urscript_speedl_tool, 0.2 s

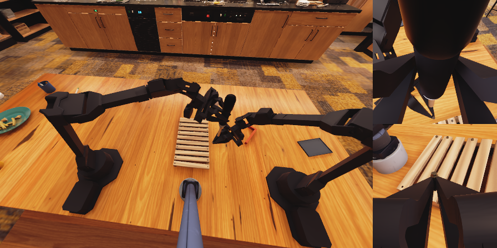R 139 549 286, -80 47 -37, -35 13 93, 2. L 145 352 286, 84 43 -33, -36 -1 -93, 29. Camera 659, 0 81 59, 100 0 0

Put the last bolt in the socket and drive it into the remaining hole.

speedl(in_tool([0.033, -0.025, -0.057, -0.38, 0.98, -0.18]), a=5) # right
rq_move(255) # right
speedl(in_tool([0.048, -0.070, -0.044, 0.12, -0.02, -0.07]), a=5) # left
rq_move(160) # left
